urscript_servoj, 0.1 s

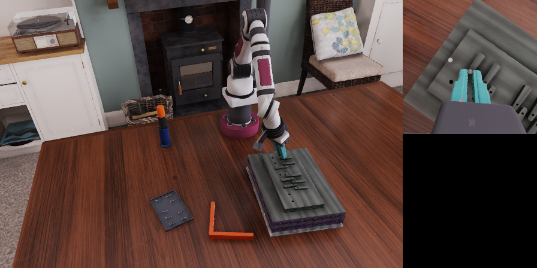R joints 8 32 106 4 67 -154, 348 28 874, -18 35 -92, 92 39 -3, 6. Camera 1127 -416 1604, -79 17 -59, 25 97 -5
servoj([0.1435, 0.5666, 1.8464, 0.0645, 1.1777, -2.6889])
rq_move(236)

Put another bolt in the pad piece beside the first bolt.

servoj([0.1429, 0.5697, 1.8524, 0.0705, 1.1672, -2.6893])
rq_move(255)
